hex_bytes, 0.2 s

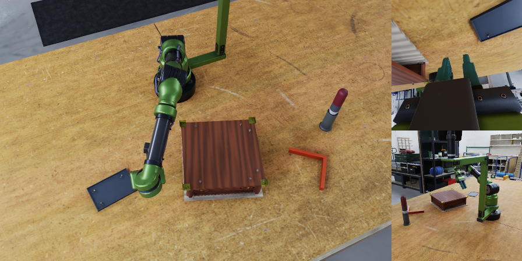R -143 997 544, -13 81 58, -98 0 -22, 25. Camera 1097, 1 81 58, 100 -1 0

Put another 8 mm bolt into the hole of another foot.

811A1787E989902A63BCD
